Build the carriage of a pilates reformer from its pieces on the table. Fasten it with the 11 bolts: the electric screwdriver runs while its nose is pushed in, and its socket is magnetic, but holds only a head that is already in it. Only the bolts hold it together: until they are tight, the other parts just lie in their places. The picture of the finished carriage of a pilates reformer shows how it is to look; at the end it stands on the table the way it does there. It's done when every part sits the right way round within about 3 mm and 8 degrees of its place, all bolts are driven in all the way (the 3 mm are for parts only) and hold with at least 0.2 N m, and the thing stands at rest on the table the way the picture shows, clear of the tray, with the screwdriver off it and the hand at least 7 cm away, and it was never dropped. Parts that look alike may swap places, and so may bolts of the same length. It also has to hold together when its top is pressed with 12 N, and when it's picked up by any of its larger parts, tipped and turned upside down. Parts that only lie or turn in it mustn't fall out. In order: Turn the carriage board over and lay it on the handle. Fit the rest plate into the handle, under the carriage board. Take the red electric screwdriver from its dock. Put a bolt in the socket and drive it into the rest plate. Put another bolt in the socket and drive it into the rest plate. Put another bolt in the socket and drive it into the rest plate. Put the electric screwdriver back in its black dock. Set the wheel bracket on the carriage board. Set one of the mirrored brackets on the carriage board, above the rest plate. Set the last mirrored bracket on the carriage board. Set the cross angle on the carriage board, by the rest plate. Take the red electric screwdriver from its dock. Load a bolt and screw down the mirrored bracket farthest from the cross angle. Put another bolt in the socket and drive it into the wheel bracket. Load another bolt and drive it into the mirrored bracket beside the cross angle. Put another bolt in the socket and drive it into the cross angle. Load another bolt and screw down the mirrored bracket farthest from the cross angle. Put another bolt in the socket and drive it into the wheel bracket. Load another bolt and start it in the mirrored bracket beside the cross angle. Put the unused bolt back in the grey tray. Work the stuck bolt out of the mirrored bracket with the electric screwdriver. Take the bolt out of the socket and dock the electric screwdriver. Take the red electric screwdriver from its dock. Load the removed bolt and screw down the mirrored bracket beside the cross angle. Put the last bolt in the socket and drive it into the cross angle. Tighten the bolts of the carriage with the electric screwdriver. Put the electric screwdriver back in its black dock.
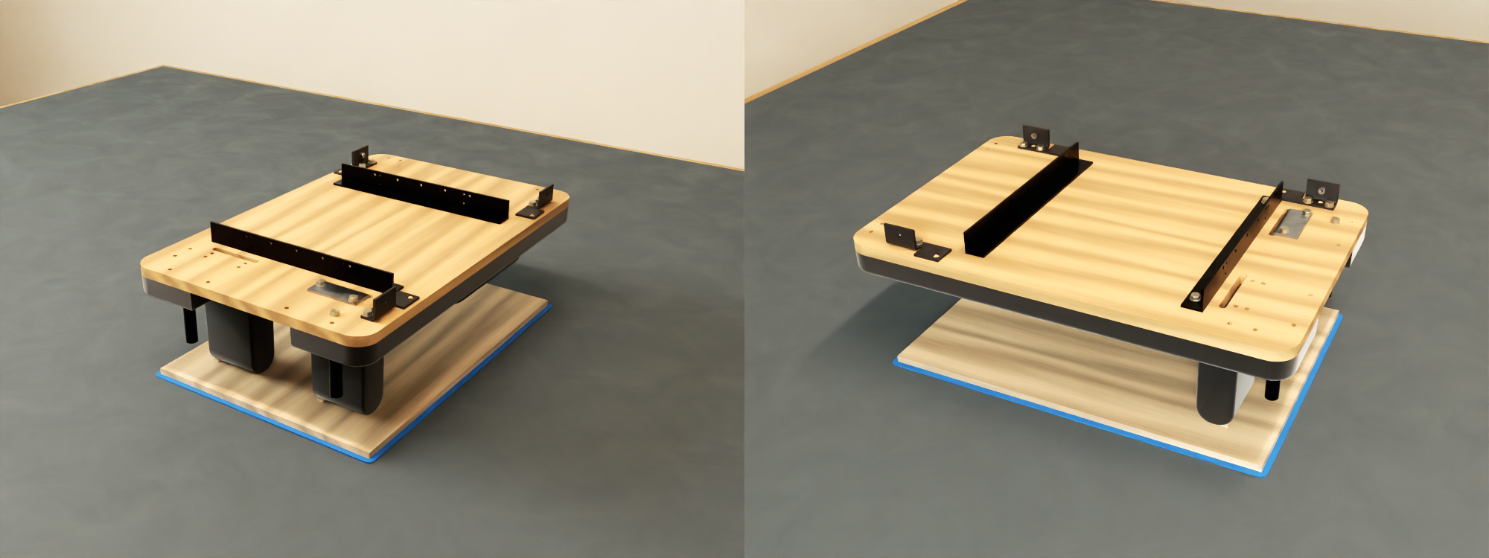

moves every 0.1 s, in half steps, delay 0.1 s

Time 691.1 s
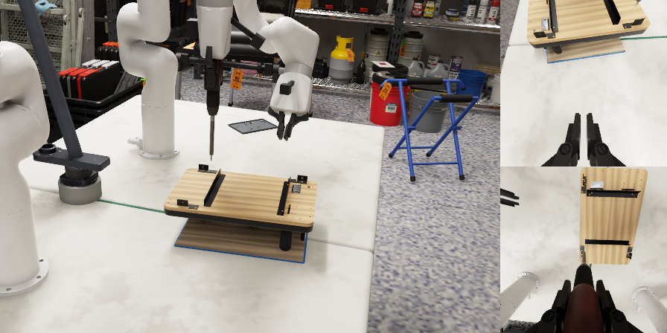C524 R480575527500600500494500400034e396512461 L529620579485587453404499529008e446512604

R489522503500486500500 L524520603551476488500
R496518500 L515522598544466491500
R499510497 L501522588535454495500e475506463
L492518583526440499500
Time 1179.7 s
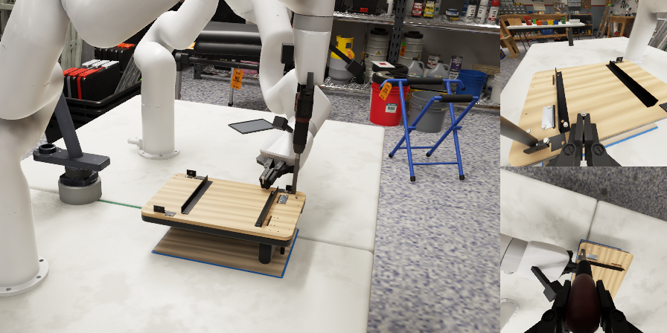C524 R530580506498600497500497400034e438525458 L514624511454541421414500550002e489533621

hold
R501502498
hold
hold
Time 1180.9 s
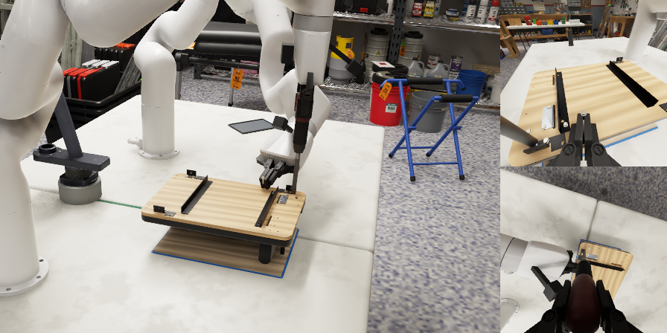C524 R530580506498600496500496400034e438525458 L514624511454541421414500551002e489533621

hold
hold
hold
hold
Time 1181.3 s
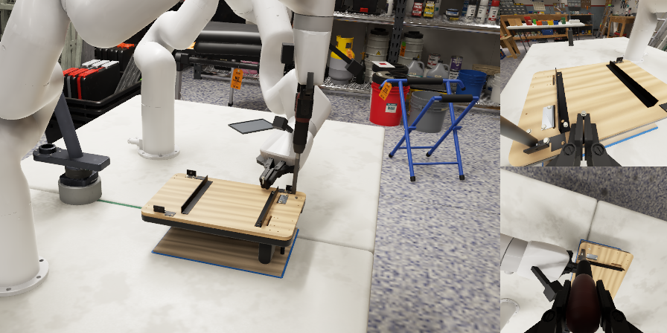C524 R530580506498600496500496400033e438525458 L514624511454541421414500550002e489533621

hold
hold
hold
hold
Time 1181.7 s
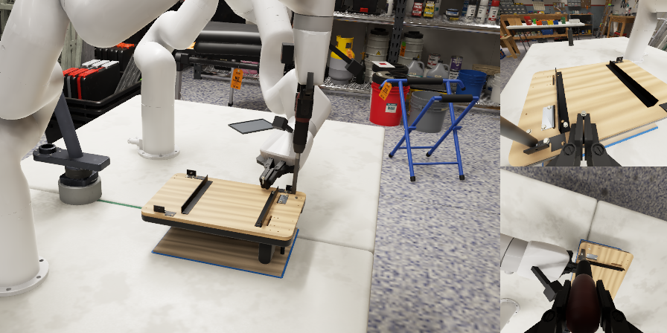C524 R530580506498600497500497400034e438525457 L514624511454541421414500550002e489533621

R502502501
hold
hold
hold
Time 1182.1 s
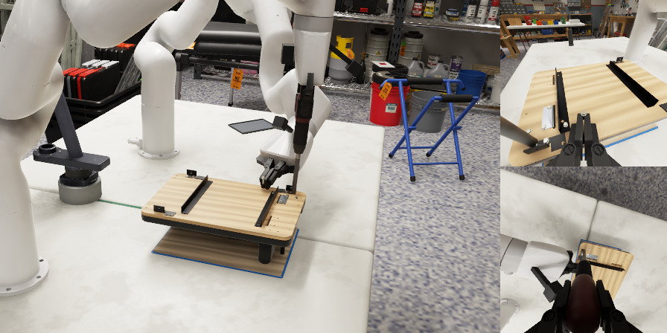C524 R530580506498600496500496400034e438525458 L514624511454541421414500551002e489533621

hold
hold
hold
hold
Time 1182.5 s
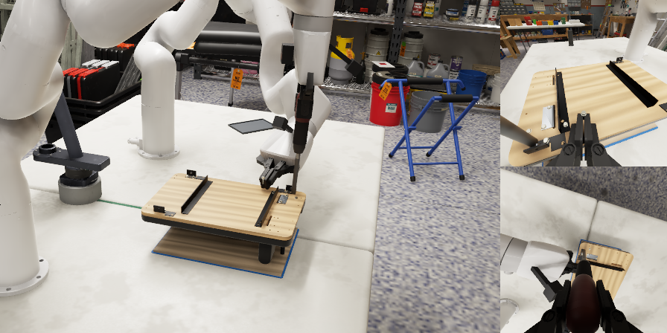C524 R530580506498600496500496400034e438525458 L514624511454541421414500550002e489533621

hold
hold
hold
hold
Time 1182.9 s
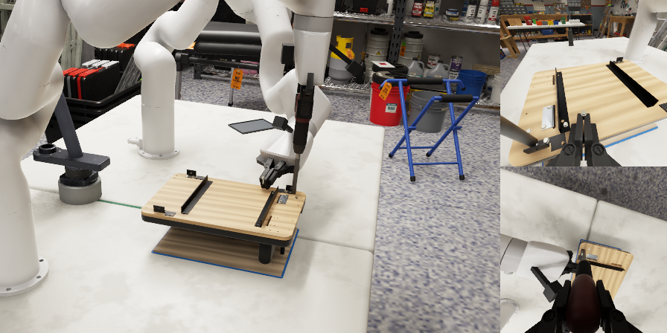C524 R530580506498600496500496400034e438525458 L514624511454541421414500551002e489533621

hold
R501502498
hold
hold
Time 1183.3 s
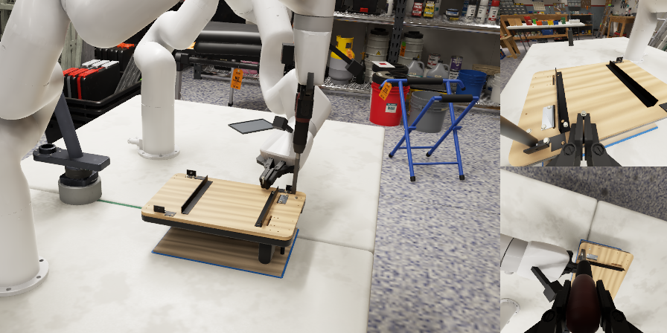C524 R530580506498600497500497400033e438525458 L514624511454541421414500550002e489533621

hold
R501502498
hold
hold
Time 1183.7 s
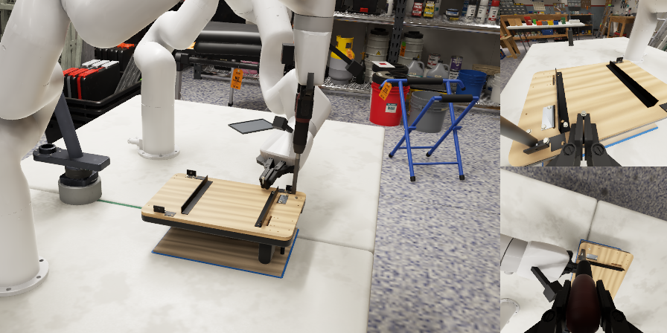C524 R530580506498600496500496400034e438525458 L514624511454541421414500550002e489533621

hold
hold
R501502498
R500502500
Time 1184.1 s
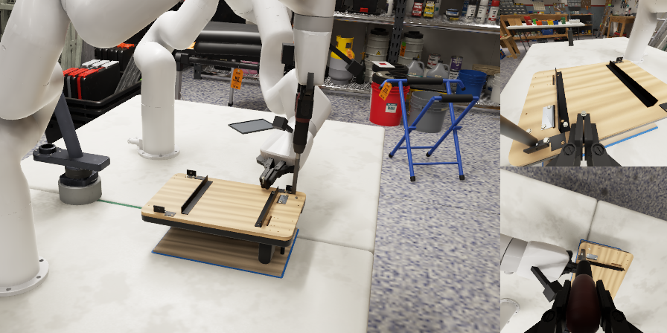C524 R530580506498600497500497400034e438525458 L514624511454541421414500551002e489533621

hold
hold
hold
hold
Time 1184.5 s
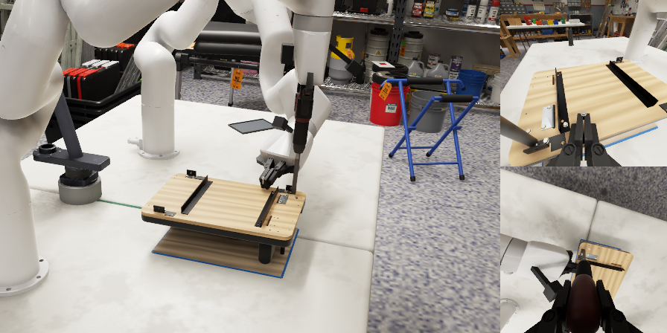C524 R530580506498600497500497400033e438525458 L514624511454541421414500551002e489533621

hold
R502500501
R503498499
hold
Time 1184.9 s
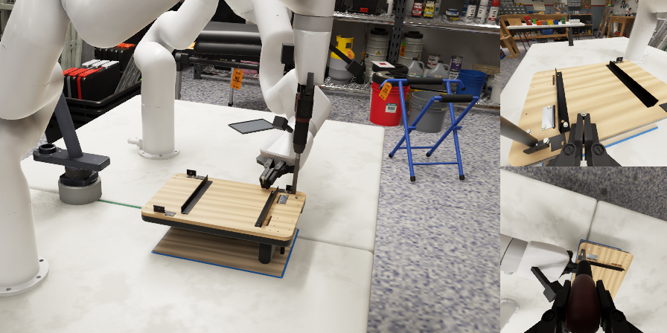C524 R530580506498600496500496400033e439525458 L514624511454541421414500551002e489533621

R501496498
hold
R501496498503500499500
hold
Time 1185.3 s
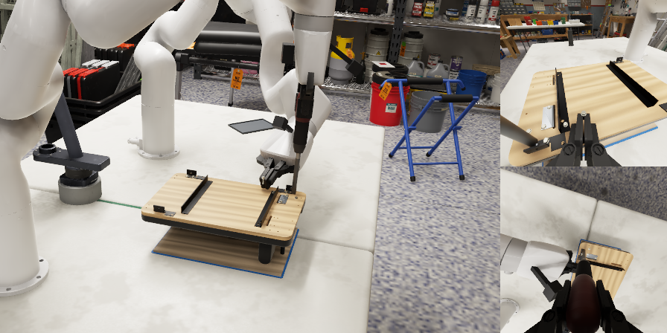C524 R530580506498600497500497400033e438525458 L514624511454541421414500551002e489533621

hold
R502498501
R502498501
hold
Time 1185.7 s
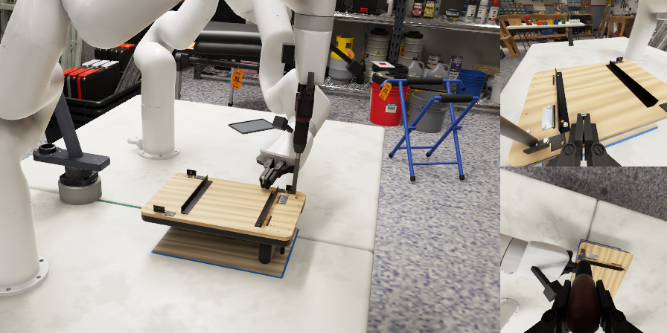C524 R530580506497600496500496400034e439525458 L514624511454541421414500551002e489533621

hold
R500500500
R500498500
hold
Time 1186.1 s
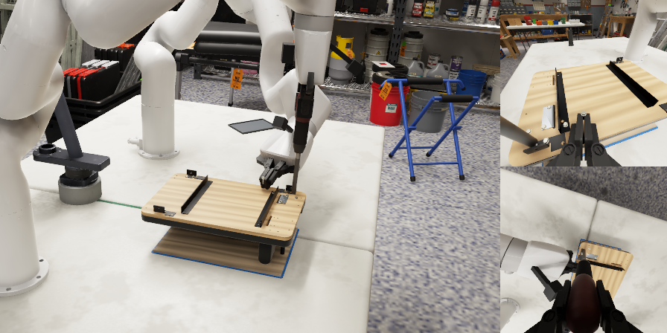C524 R530580506497600497500497400033e439525458 L514624511454541421414500551002e489533621

hold
hold
hold
hold
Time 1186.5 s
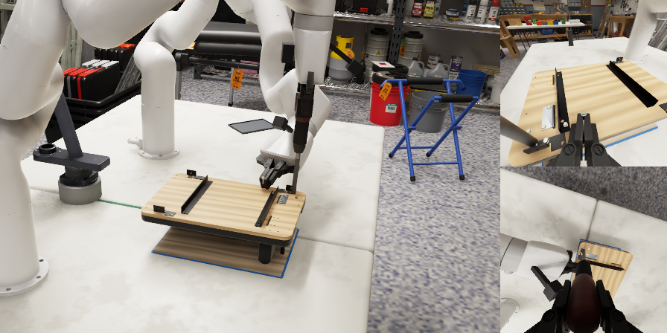C524 R530580506498600497500497400034e438525458 L514624511454541421414500551002e489533621

hold
hold
hold
R503496499
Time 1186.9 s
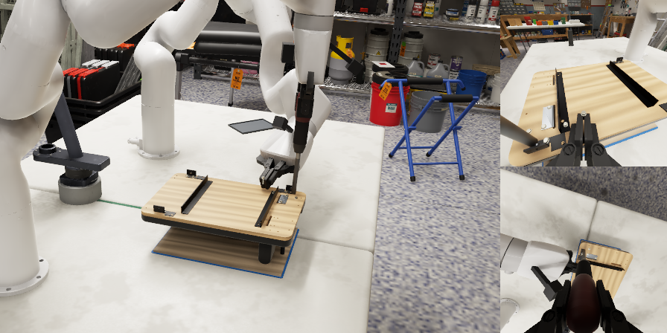C524 R530580506498600497500497400034e438525458 L514624511454541421414500551002e489533621

hold
R502494501
hold
hold
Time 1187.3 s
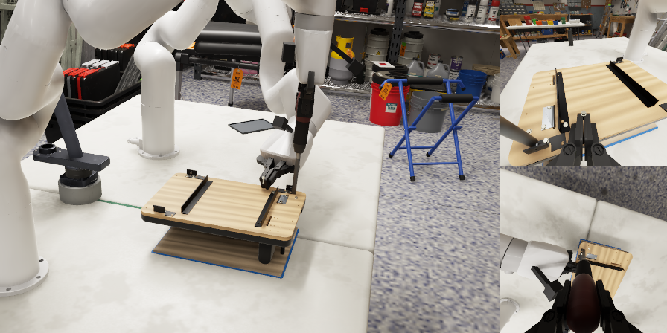C524 R530579506497600496500496400033e439526458 L514624511454541421414500551002e489533621

hold
hold
hold
hold
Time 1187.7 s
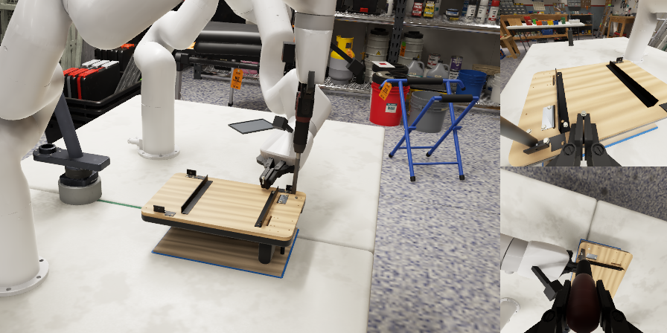C524 R530579506497600496500496400034e439526458 L514624511454541421414500551002e489533621

hold
hold
hold
hold
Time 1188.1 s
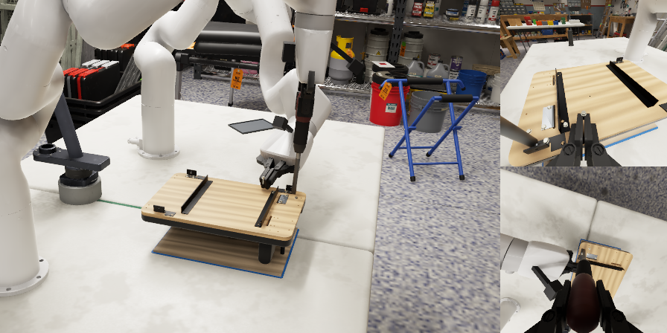C524 R530579506497600496500496400033e439526458 L514624511454541421414500551002e489533621

hold
R500496500
hold
hold
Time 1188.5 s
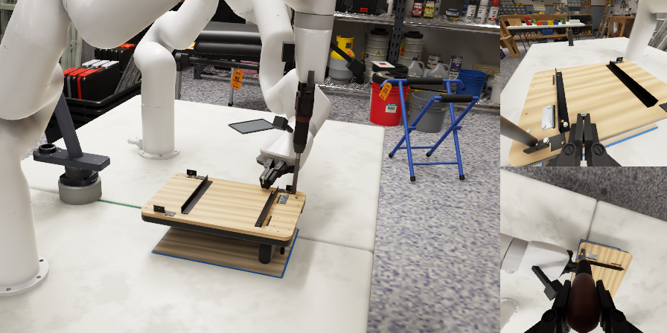C524 R530579506497600496500496400034e439525458 L514624511454541421414500551002e489533621

R502494501
hold
hold
hold
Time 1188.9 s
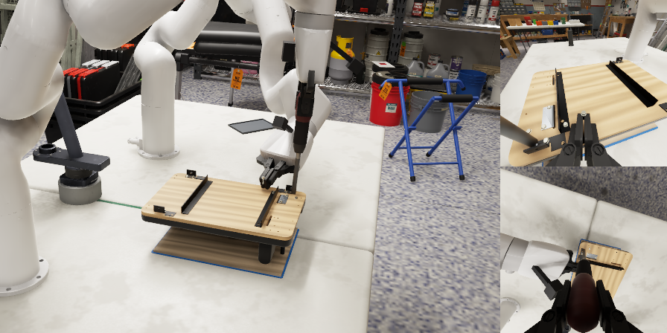C524 R530579506497600496500496400034e439526458 L514624511454541421414500551002e489533621

hold
hold
hold
hold
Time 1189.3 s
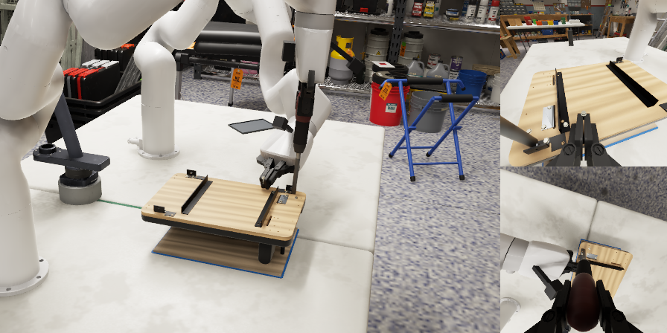C524 R530579506497600496500496400034e439526458 L514624511454541421414500551002e489533621

hold
hold
hold
hold
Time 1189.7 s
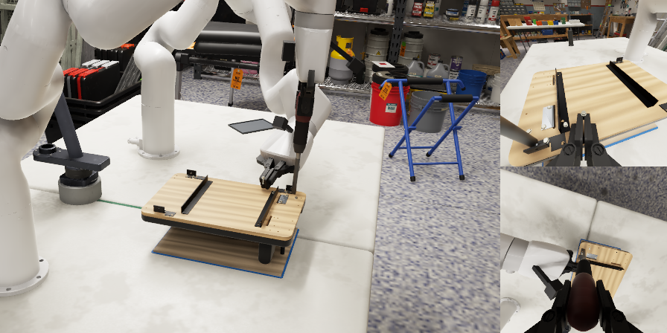C524 R530579506497600496500496400034e439526458 L514624511454541421414500551002e489533621

R500494500
R500494500
R500492500
hold
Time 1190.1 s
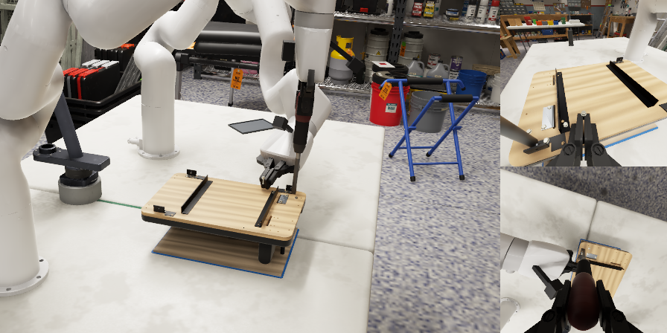C524 R530578506498600496500496400033e439525458 L514624511454541421414500550002e489533621

hold
hold
R502496501
R503494499
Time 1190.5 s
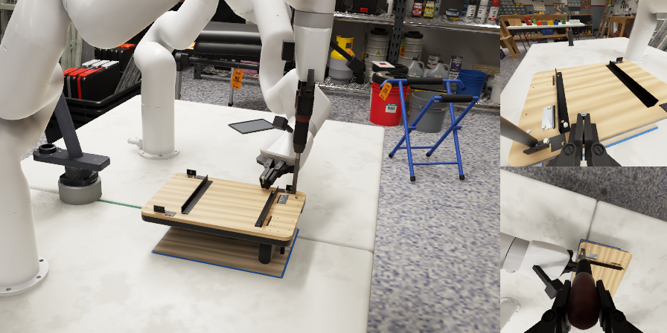C524 R530578506497600496500496400033e439526458 L514624511454541421414500550002e489533621

hold
R500494500
hold
hold
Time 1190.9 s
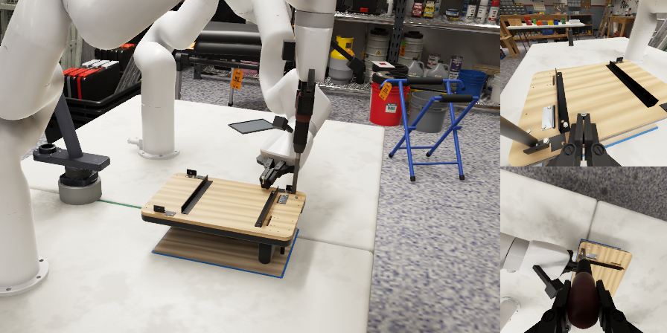C524 R530578506497600497500497400034e439525458 L514624511454541421414500551002e489533621

hold
R501496498
R500494500
R500496500
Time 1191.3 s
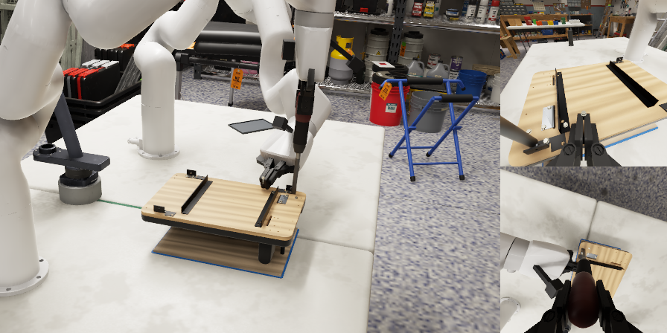C524 R530578506497600496500496400033e439526458 L514624511454541421414500550002e489533621

R503494499
R503492499
hold
hold
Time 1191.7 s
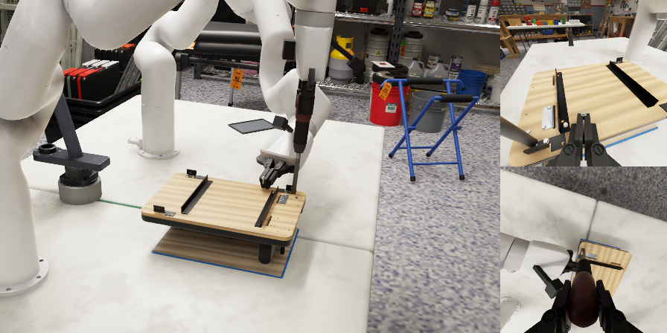C524 R530578506497600497500497400033e439526458 L514624511454541421414500550002e489533621

hold
hold
hold
R500494500
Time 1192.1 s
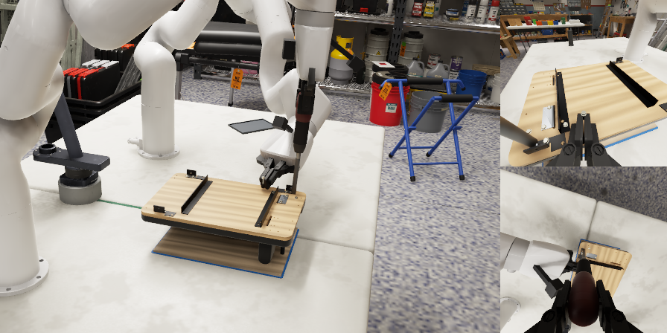C524 R530578506497600496500496400034e439526458 L514624511454541421414500551002e489533621

hold
R500496500
hold
hold
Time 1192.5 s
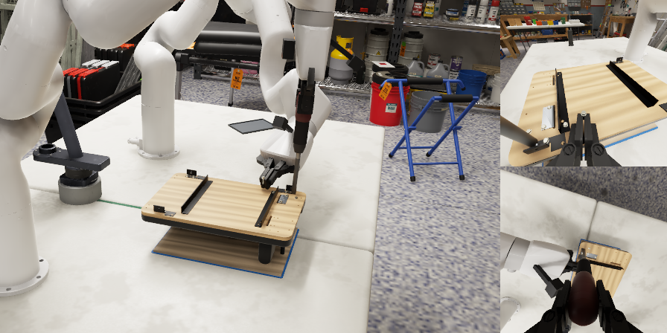C524 R530578506498600496500496400034e439526458 L514624511454541421414500551002e489533621

R500496500
hold
hold
hold
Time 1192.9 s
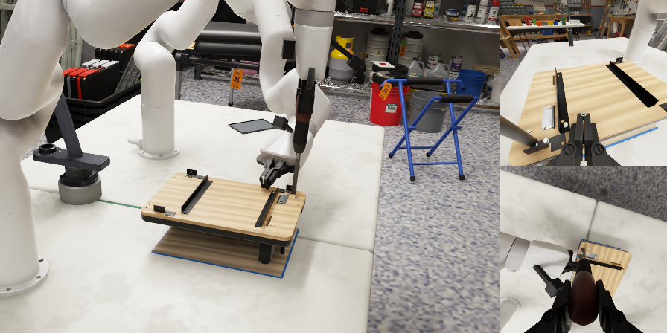C524 R530577506498600497500497400034e439526458 L514624511454541421414500551002e490533621

hold
hold
hold
hold
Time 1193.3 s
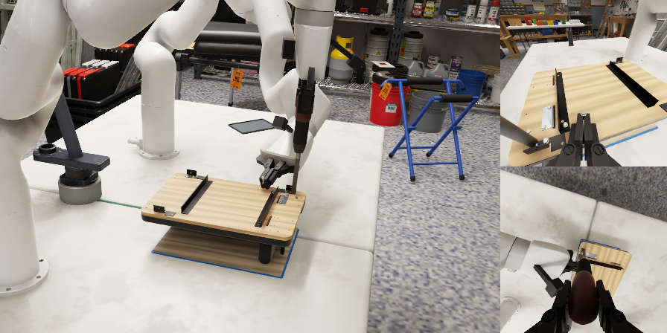C524 R530577506498600497500497400033e439525458 L514624511454541421414500551002e489533621

hold
hold
hold
hold
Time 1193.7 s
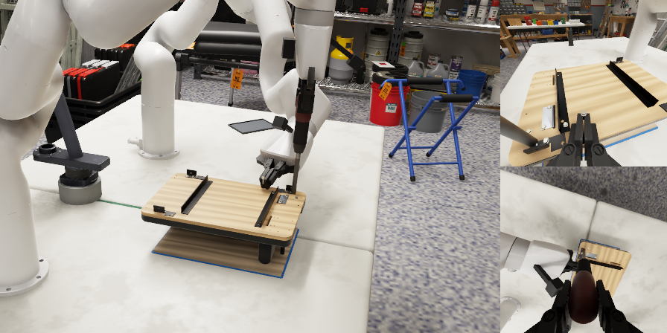C524 R530577506498600497500497400034e439525458 L514624511454541421414500551002e489533621

hold
hold
hold
hold
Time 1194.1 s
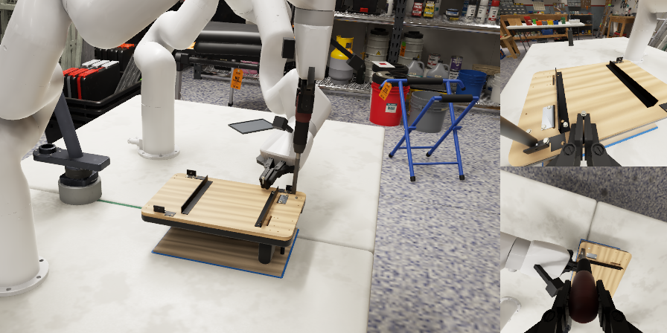C524 R530577506498600497500497400034e439525458 L514624511454541421414500551002e489533621

hold
hold
hold
hold
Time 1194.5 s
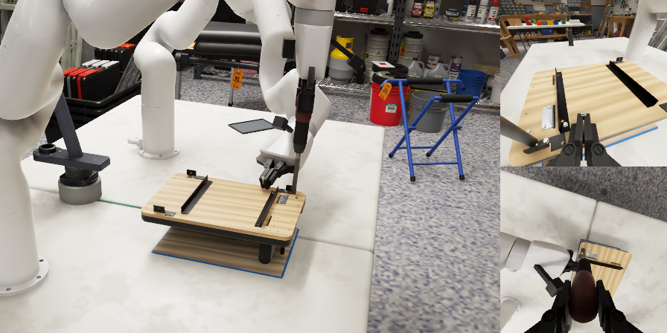C524 R530577506498600497500497400033e439525458 L514624511454541421414500551002e489533621

hold
hold
hold
hold
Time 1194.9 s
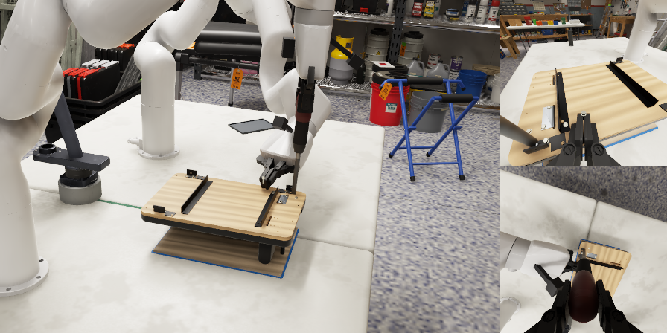C524 R530577506498600497500497400034e439525458 L514624511454541421414500550002e489533621

R502502501
R500500500
hold
hold
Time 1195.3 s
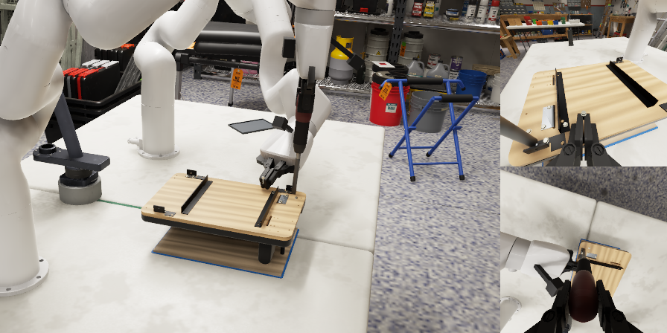C524 R530577506498600496500496400034e439525458 L514624511454541421414500551002e489533621

hold
R503504499
R502510501
R500514500
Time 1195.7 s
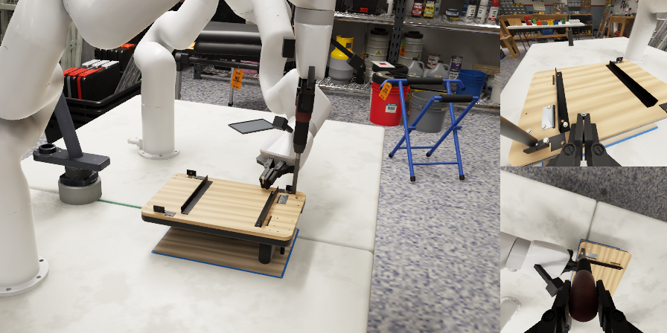C524 R530577506498600497500497400034e439526458 L514624511454541421414500550002e489533621

R500518500 L500502500
R500524500 L500498500
R500526500 L500494500
R497530501 L499490497
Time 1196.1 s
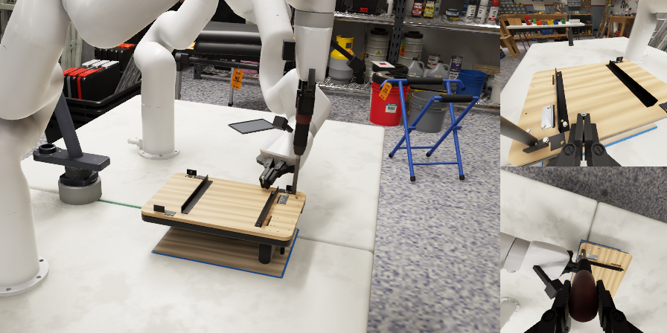C524 R530578506499600497501497400034e438525458 L514624511454541421414499550002e489533621

R496532500 L502486497
R496536500 L501486498
R497538498 L503490499
R495540501 L498494499
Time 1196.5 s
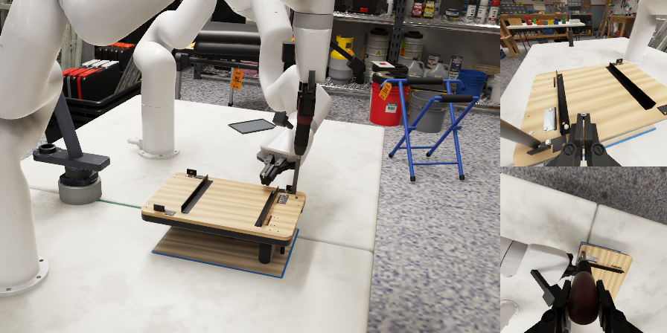C524 R531579506500600497501497400034e437525458 L514622511454541421414500550002e488532621

R494544499
R494546499
R492550498
R493552496
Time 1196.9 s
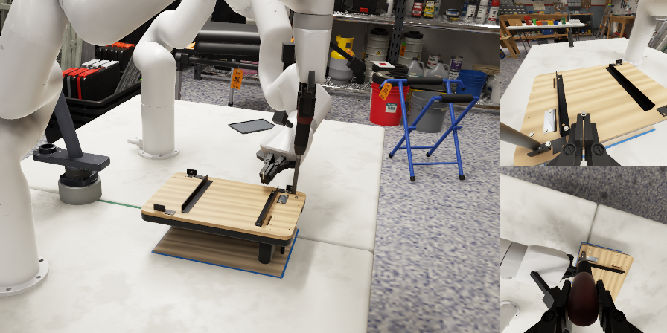C524 R531579506500600497500497400034e437524458 L514621511454541421414500550002e488531622

R492554498
R492556498
R492556498
hold
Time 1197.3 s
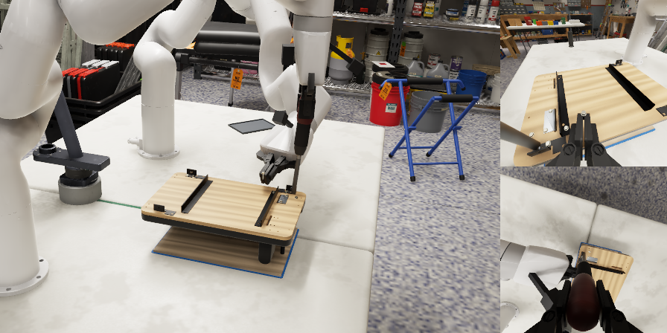C524 R531580506501600497500497400034e437524458 L514621511454541421414500550002e488532622

R492552498
hold
hold
R492550498
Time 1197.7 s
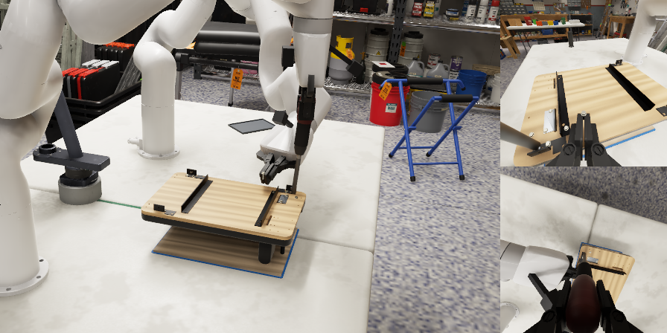C524 R531581506501600497500497400034e437524457 L514621511454541421414500550002e488532622

R492546498
hold
hold
hold
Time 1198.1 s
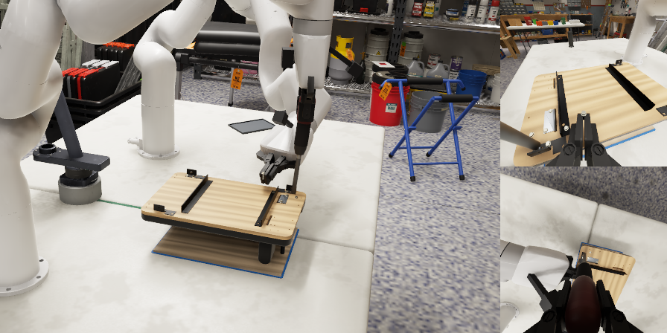C524 R531582506501600497500497400034e437524457 L514621511454541421414500550002e488532622

R491544500
R492542498
hold
hold
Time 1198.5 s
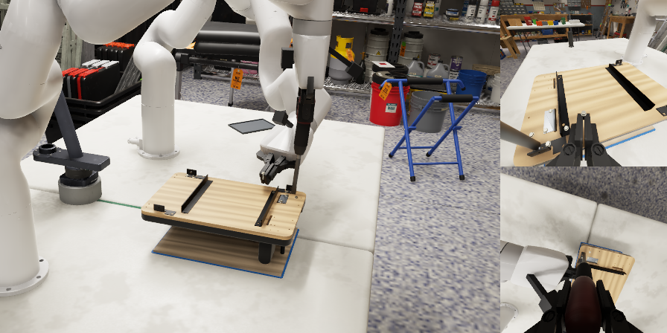C524 R531582506501600497500497400034e437524457 L514621511454541421414500550002e488532622

R494540499
hold
hold
hold
